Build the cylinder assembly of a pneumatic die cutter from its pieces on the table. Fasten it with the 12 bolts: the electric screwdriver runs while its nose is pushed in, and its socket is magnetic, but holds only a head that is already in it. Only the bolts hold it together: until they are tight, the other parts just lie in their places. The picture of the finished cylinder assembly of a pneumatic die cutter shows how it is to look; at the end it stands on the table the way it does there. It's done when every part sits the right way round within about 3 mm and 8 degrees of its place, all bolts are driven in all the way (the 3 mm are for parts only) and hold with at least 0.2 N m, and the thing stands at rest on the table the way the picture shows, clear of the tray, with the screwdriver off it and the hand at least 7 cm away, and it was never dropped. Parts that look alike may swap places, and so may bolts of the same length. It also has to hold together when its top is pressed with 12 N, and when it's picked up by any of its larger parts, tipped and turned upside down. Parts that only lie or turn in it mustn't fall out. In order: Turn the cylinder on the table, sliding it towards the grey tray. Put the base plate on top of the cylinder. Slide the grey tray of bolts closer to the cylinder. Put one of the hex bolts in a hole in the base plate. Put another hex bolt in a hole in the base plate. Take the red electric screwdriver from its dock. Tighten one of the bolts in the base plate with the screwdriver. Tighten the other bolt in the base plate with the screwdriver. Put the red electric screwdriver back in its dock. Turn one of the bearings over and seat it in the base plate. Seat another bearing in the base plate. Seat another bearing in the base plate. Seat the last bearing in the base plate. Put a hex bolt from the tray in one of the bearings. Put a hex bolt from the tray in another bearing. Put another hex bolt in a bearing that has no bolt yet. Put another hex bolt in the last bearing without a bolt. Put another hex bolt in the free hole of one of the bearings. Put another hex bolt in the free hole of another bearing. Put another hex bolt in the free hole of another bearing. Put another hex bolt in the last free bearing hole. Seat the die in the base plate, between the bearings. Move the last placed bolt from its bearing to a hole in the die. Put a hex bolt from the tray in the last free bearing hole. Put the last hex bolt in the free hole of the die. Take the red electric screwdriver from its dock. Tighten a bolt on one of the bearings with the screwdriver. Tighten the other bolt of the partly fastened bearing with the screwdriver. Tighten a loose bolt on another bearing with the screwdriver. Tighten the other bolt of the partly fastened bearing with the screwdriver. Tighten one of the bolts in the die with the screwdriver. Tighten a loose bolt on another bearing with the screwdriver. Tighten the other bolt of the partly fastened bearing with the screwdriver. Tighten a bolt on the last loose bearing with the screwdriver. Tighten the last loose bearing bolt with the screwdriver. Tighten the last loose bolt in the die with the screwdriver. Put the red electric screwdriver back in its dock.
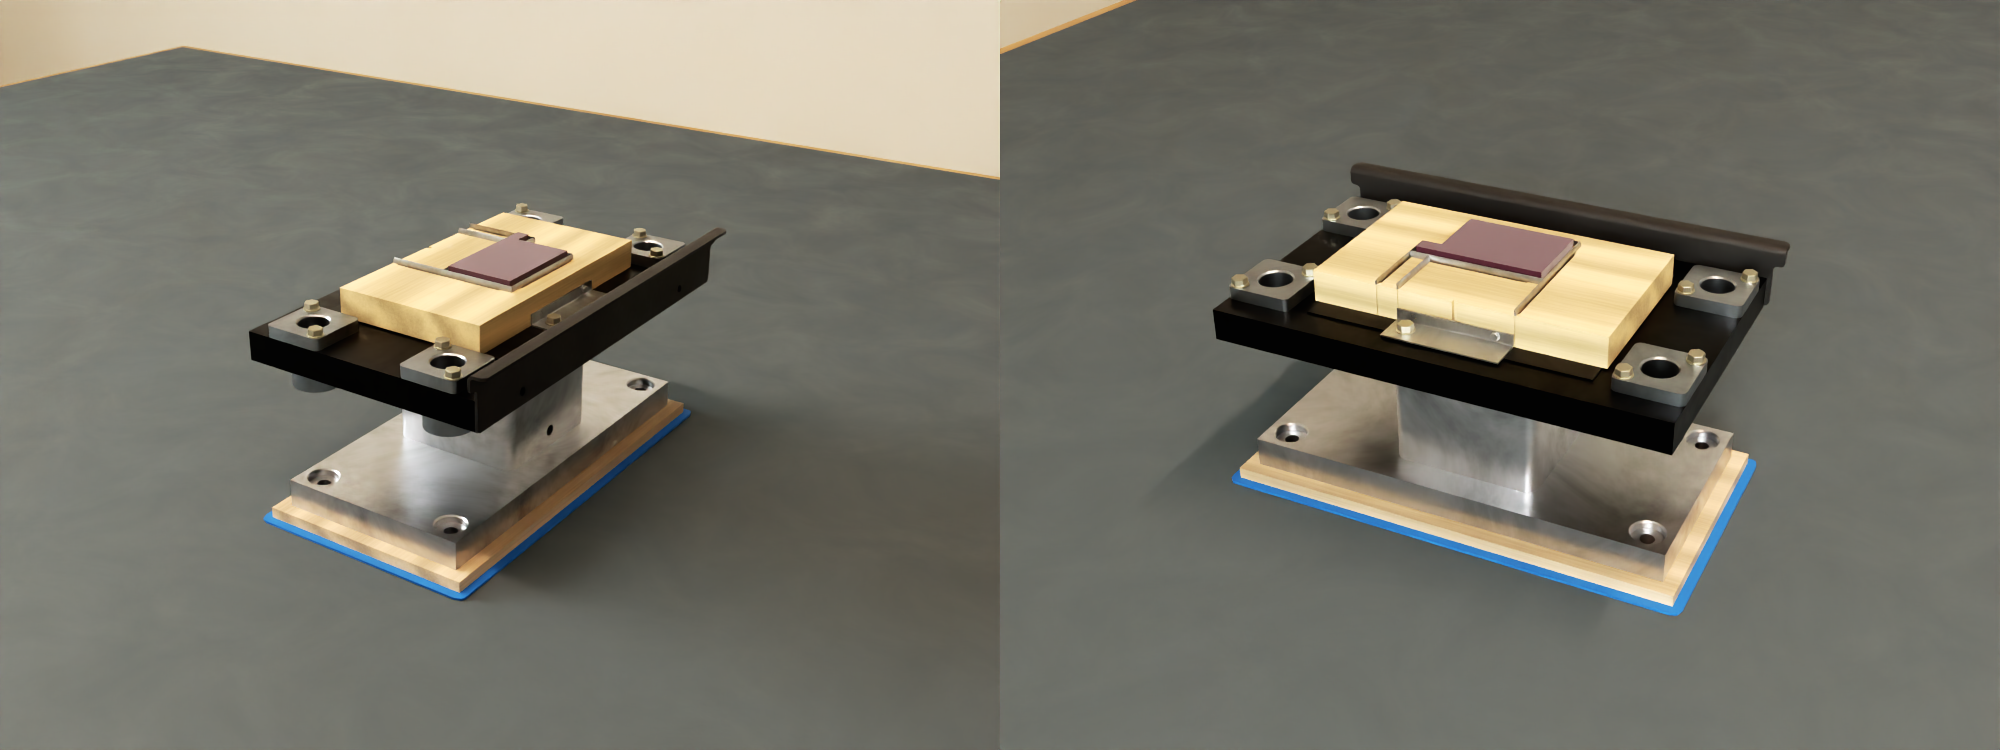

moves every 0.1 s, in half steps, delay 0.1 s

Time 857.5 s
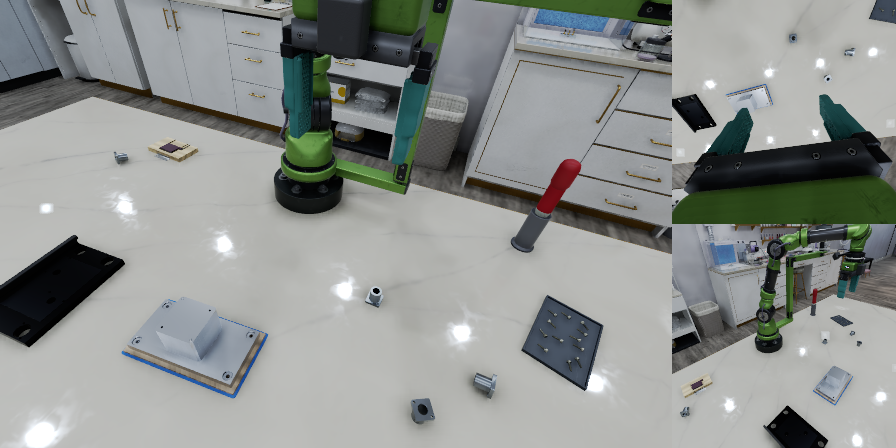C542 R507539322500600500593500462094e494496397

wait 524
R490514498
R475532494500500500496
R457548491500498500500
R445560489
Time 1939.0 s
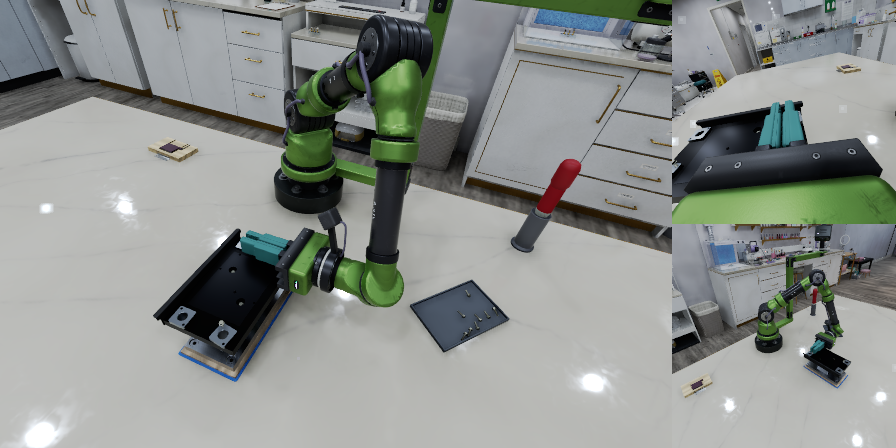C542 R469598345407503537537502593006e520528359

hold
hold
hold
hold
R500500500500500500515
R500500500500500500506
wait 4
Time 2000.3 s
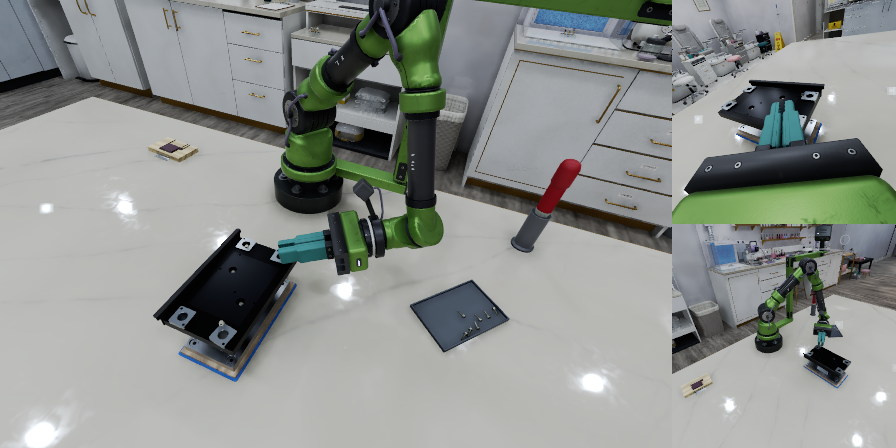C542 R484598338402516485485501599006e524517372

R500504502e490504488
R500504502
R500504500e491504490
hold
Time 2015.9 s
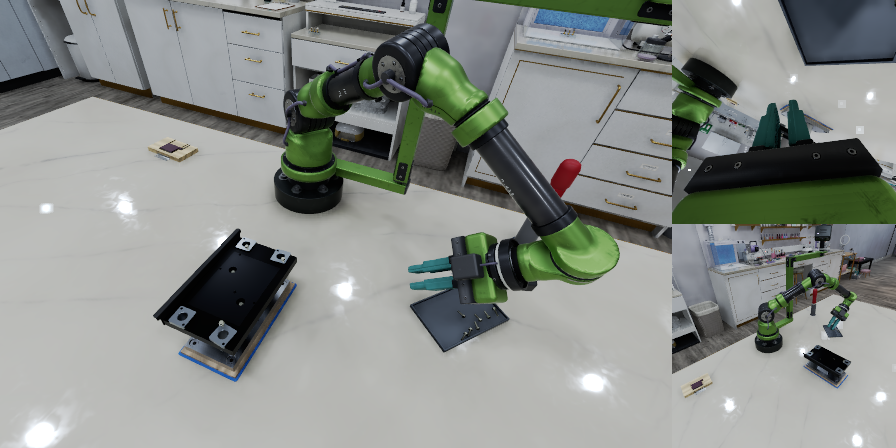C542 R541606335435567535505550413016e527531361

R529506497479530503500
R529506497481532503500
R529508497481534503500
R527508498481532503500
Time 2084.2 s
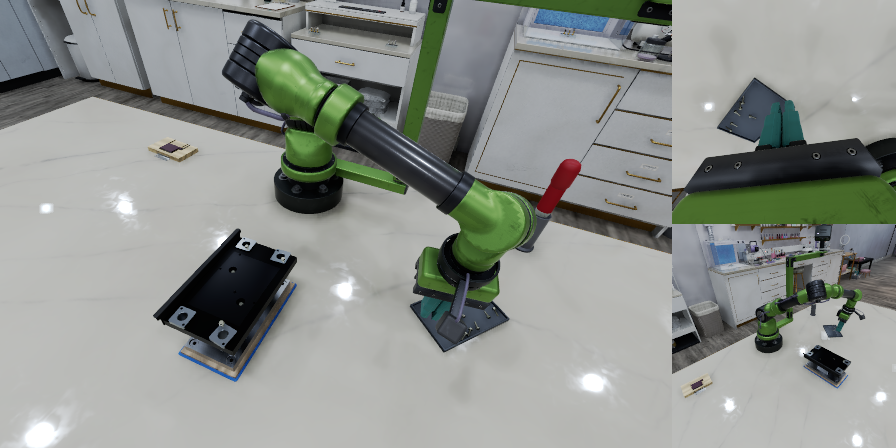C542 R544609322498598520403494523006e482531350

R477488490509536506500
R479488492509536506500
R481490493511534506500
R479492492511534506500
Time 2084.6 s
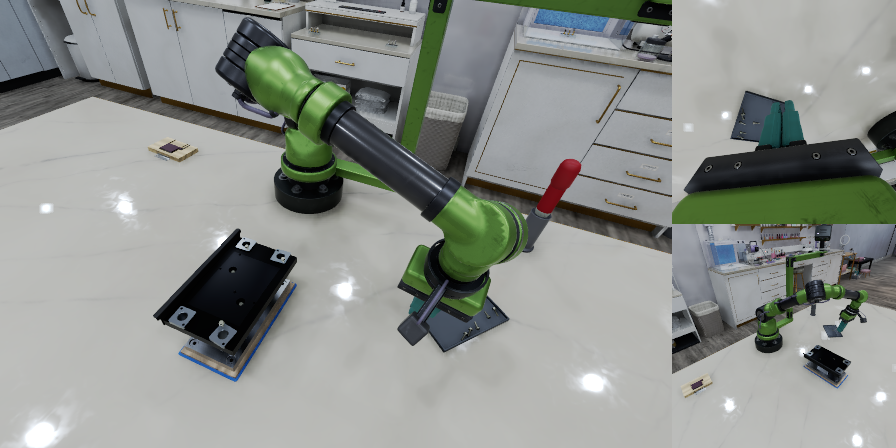C542 R539607320500596527413487547006e480531351

R479492492511534506500
R477490490511534506500e488508498
R477490492513534506500
R477490494513534508500
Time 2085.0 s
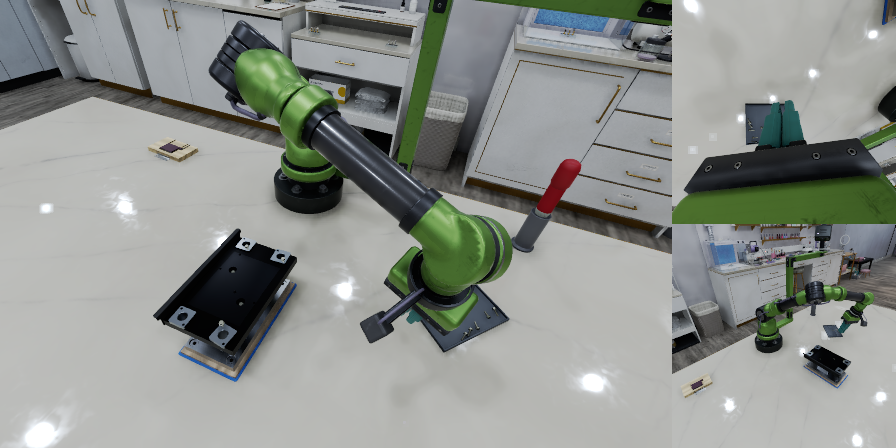C542 R535605318504594535428478566006e478532351

R477490494511534508500
R477490492511534506500
R475490492513534506500
R475492494513534508500
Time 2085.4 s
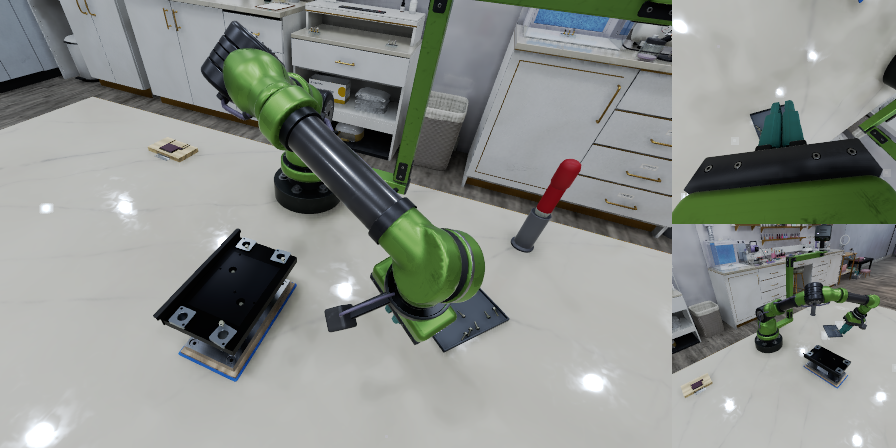C542 R529603317509590542449468580006e476532351

R475492492513534508500
R475494492513534506500
R475494492513534506500
R473492493513534508500
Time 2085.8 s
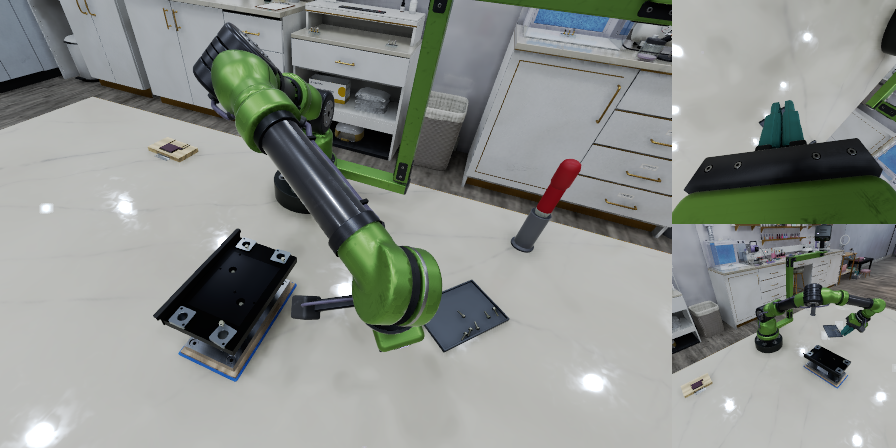C542 R524601315516587547473458587006e474533351

R473492493515532509500e482508501
R475492494515532507500
R475492494515534507500
R475492494515534507500
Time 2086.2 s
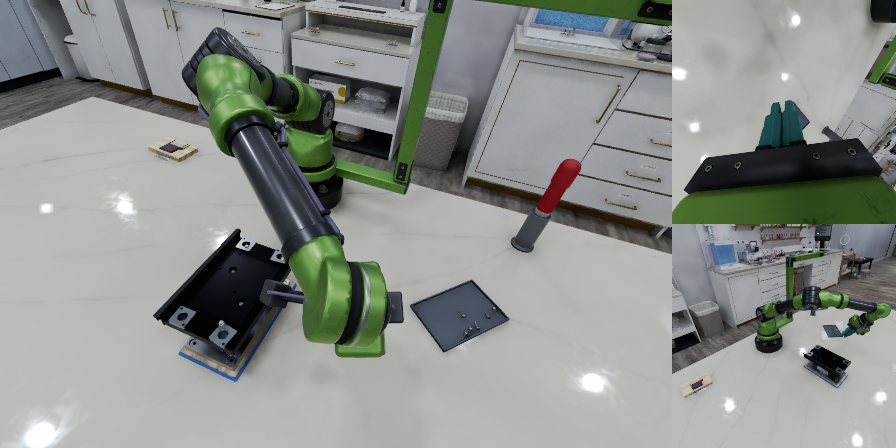C542 R518599313524582551498448585006e470534351

R474494496515532507500
R474494498517532507500
R474492498517532507500
R474492498517532507500
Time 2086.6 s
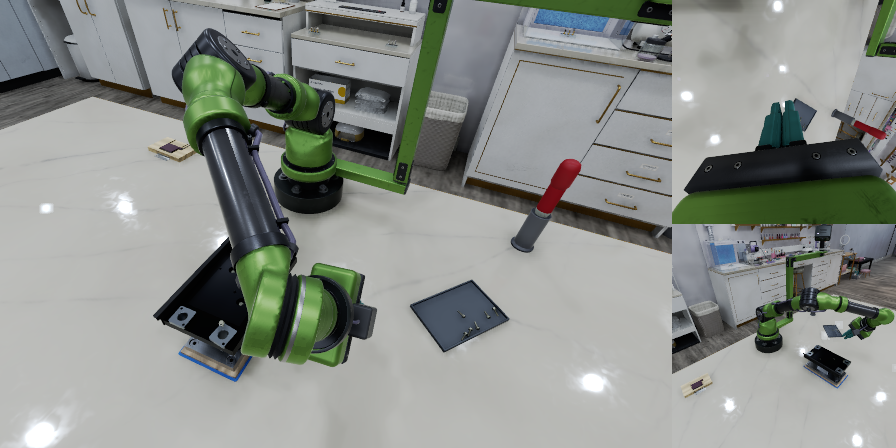C542 R513598313532578554518439577006e467535352

R474492498517532507500
R474492498517532507500
R474494498517532505500
R474494498517530505500
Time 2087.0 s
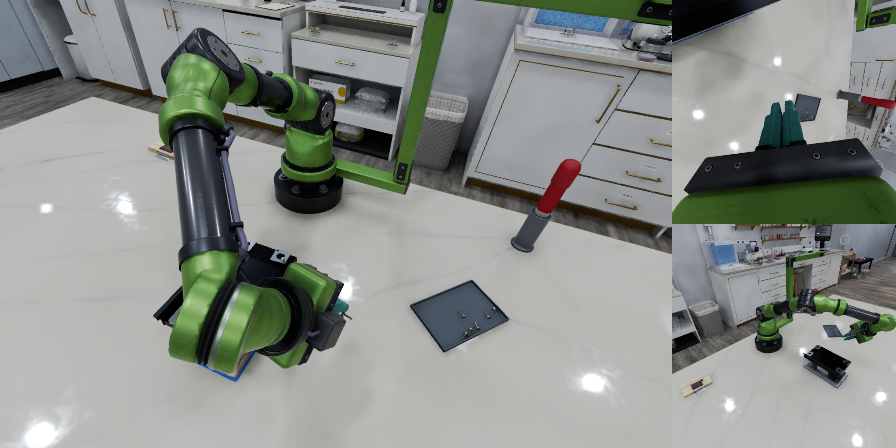C542 R507596312542572555541431559006e463535353

R472496497519530505500
R472496495519532505500
R470496495519532505500
R472494497519530505500
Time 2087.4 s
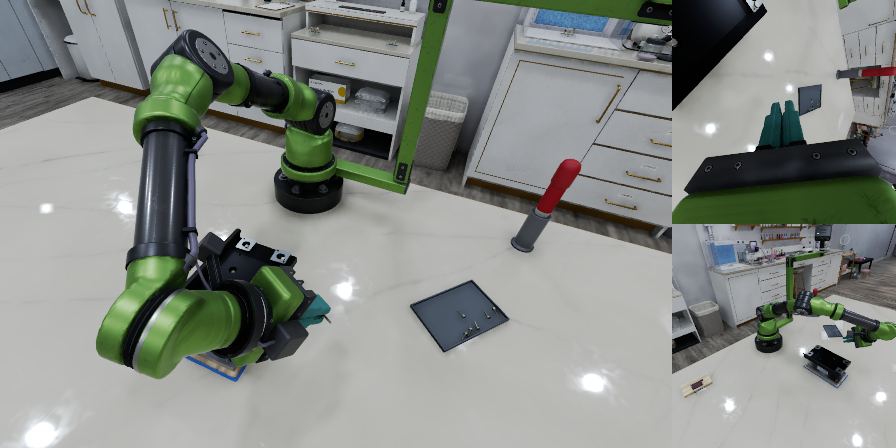C542 R501595311553566553556426537006e459536355

R474492500519530505500
R474494500520530503500
R472496499522530504500
R468496499522530504500e476510510
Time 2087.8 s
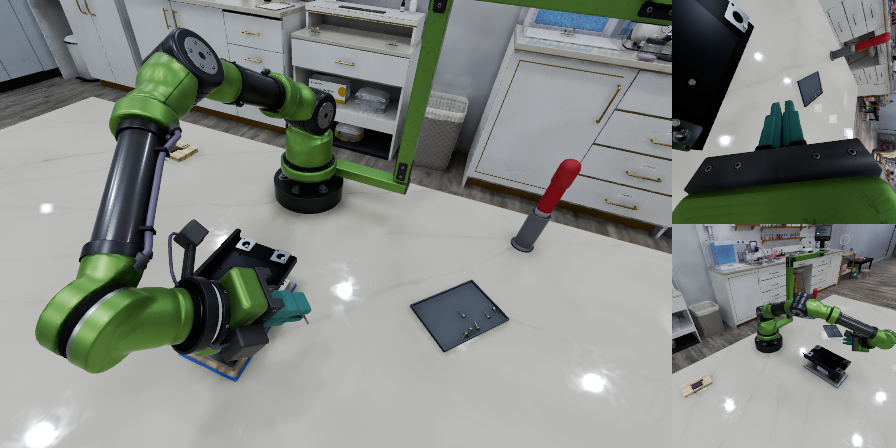C542 R495593311562561549564424512006e455536357

R468496499522530504500
R470494499522530502500
R472494499522528502500
R472494499522528502500
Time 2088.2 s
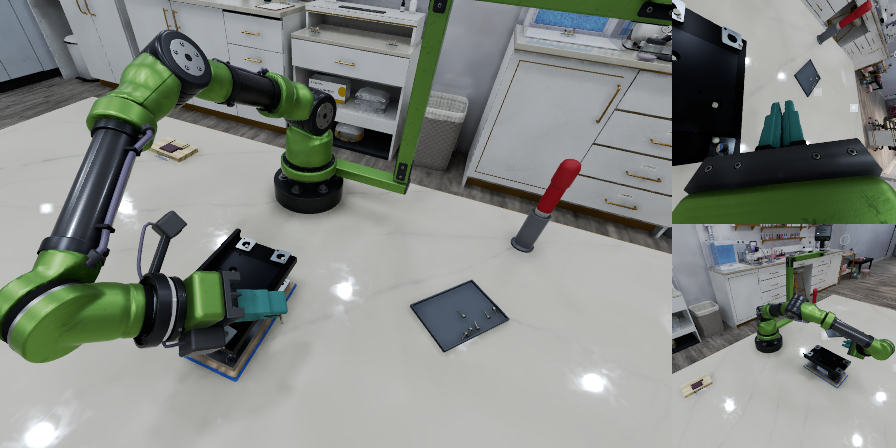C542 R488592311572554544565426484006e451537359

R469496501524528500500
R471494501524528500500
R471494501524528500500
R471494503523528498500
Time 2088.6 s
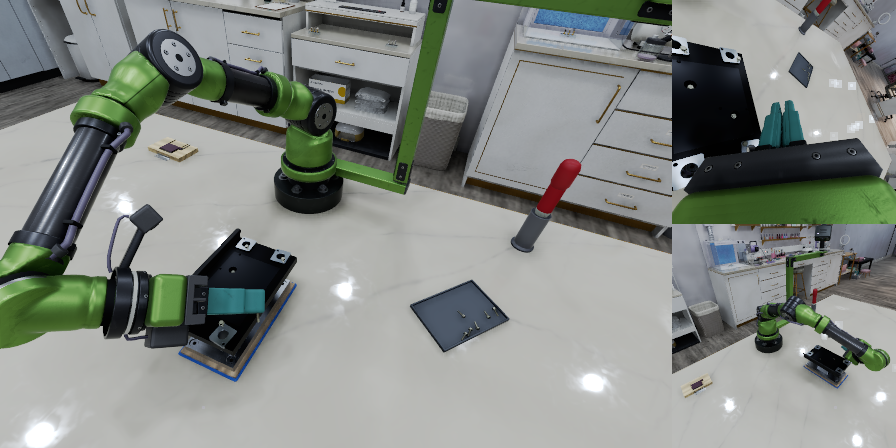C542 R482591311580547537560432458006e447538362

R471496505523528498500
R473498505525528498500
R471500505525528498500
R471500503525526496500
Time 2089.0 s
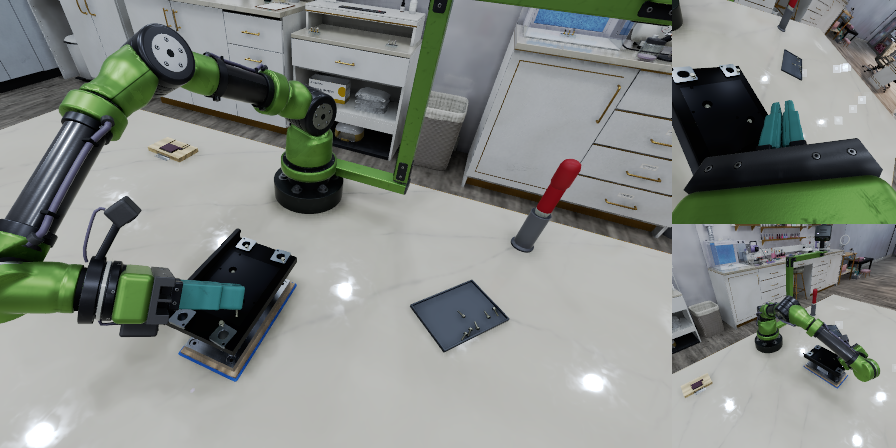C542 R475590312588540527547441434006e443537365

R471498503525526494500
R473498503525526494500
R473498503525526494500
R473500502525526494500
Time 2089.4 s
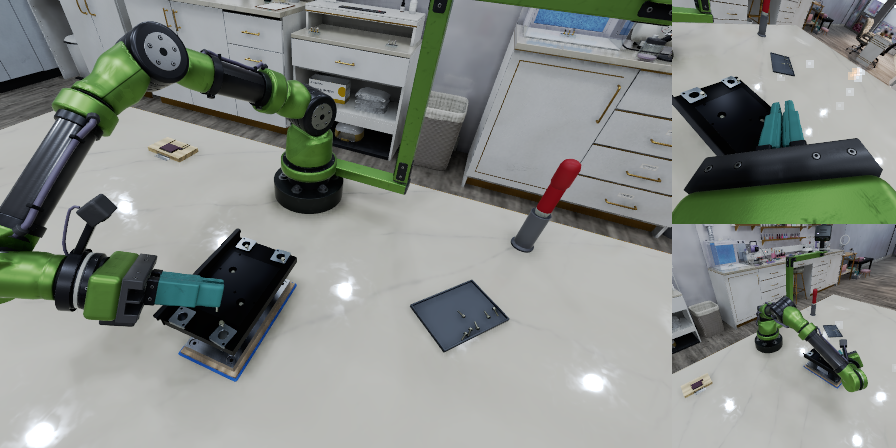C542 R469590312593533515530454416006e440537368

R473502502526526492500
R473500502524526490500
R473500503524526490500
R473502505526524490500
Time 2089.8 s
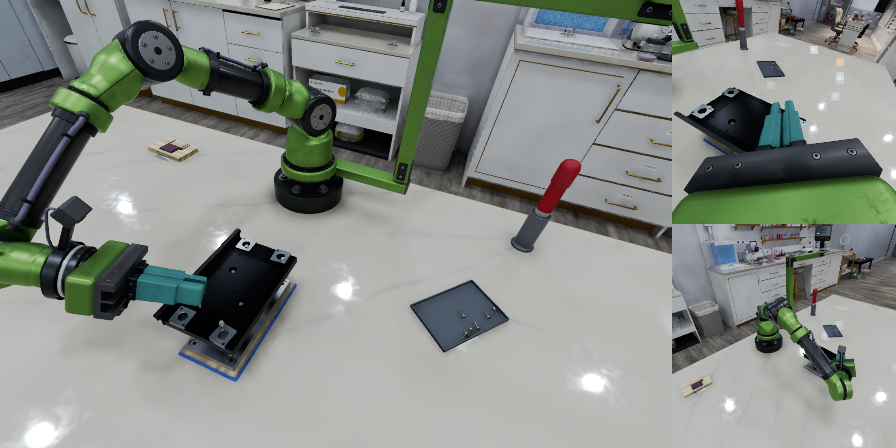C542 R463590313597525502510470405006e438536371

R471504505526524490500
R473504505524524490500
R475506506524524490500
R477510504522522492500
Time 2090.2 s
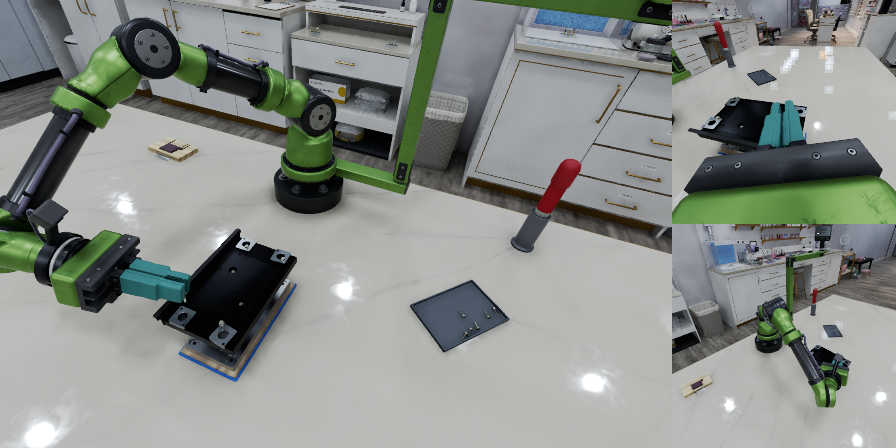C542 R457591314598518488490489401006e436536374

R483516503515516494500
R491520503
R498518502502502498500
R500512500
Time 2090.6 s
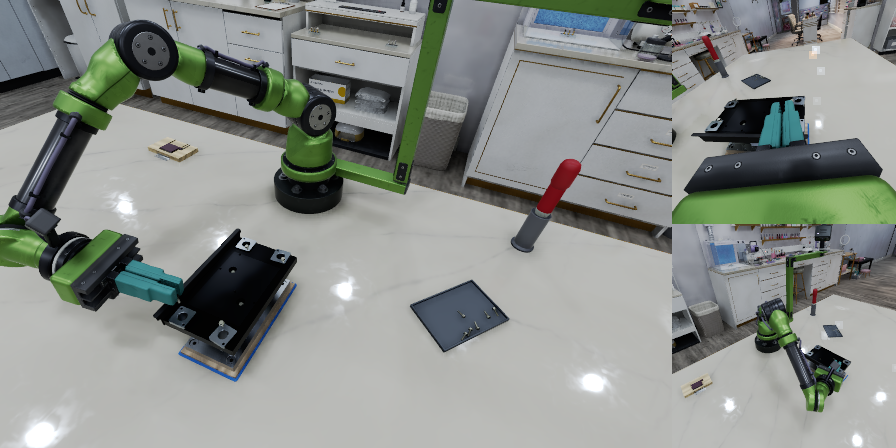C542 R454594315597516480480499402006e435536375

R500508498
hold
hold
hold
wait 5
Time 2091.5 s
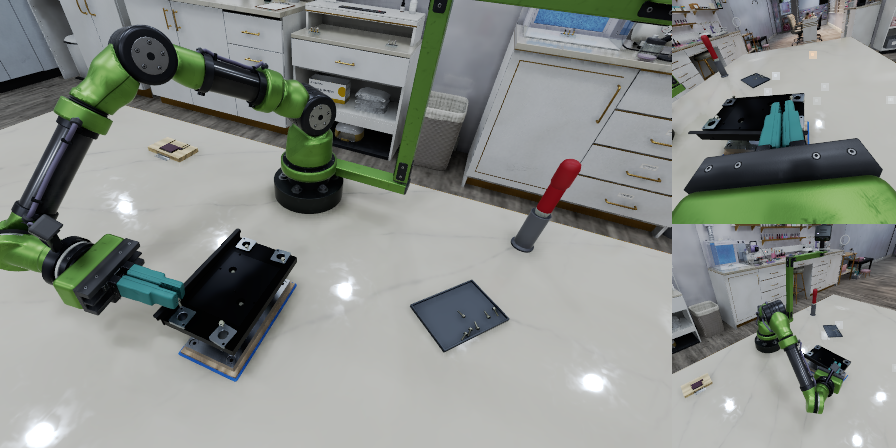C542 R454596314597516480480499402006e435538374

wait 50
R500502500
hold
R500502500
R500504500
hold
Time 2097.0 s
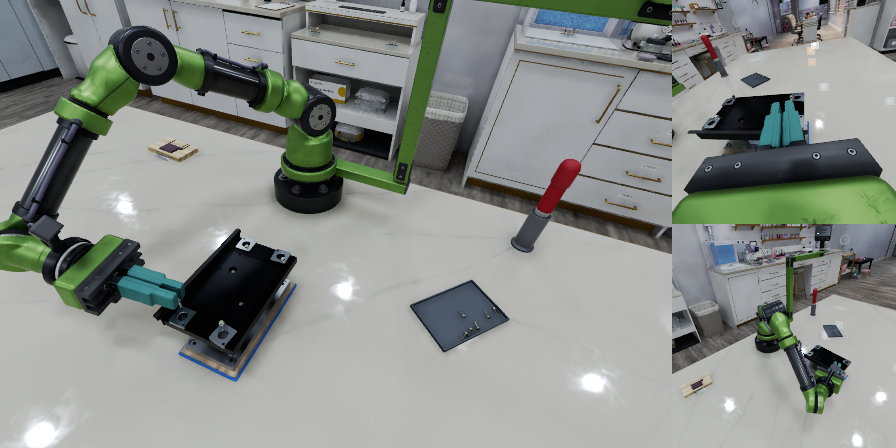C542 R454596314597516480480499402006e435538374

R500504500
R500504498
R502504498
R502506500
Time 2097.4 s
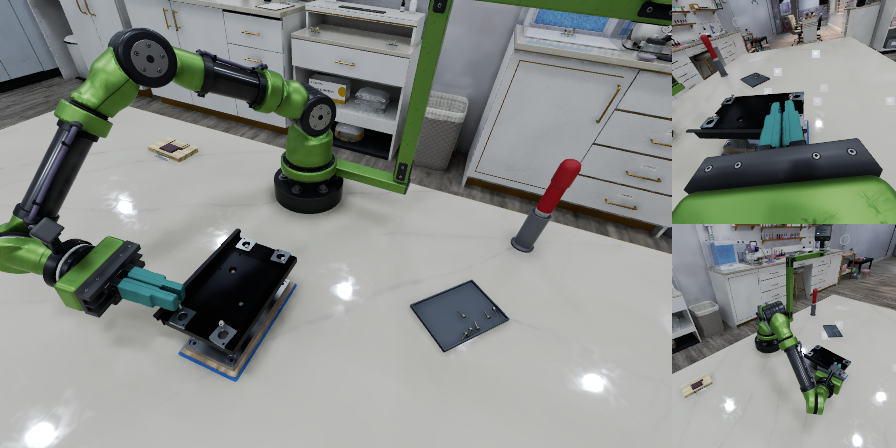C542 R454597314597516480480499402006e434539374

R500506502
R500504502
hold
hold
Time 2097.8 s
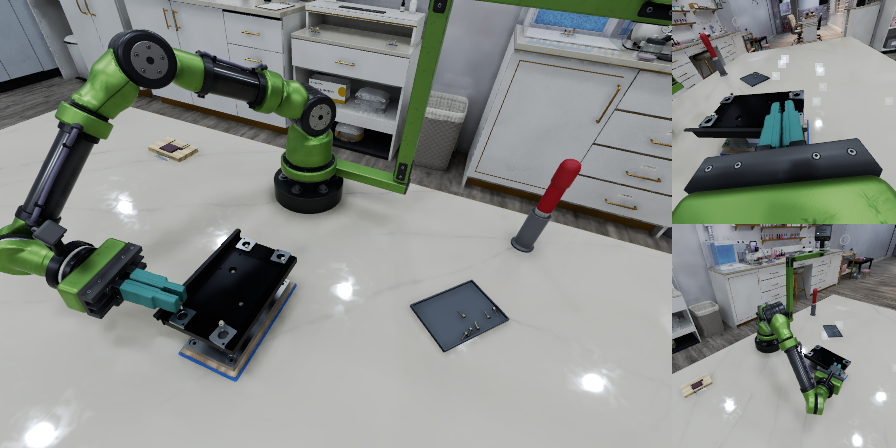C542 R454598314597516480480499402006e434539374

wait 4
R500500500500500500514
R500500500500500500506
hold
hold
hold
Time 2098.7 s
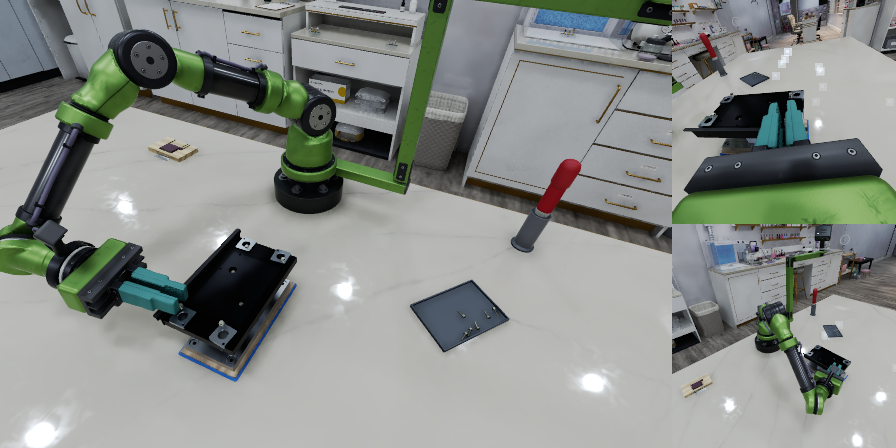C542 R454598314597516480480499402011e434539374

hold
hold
hold
hold
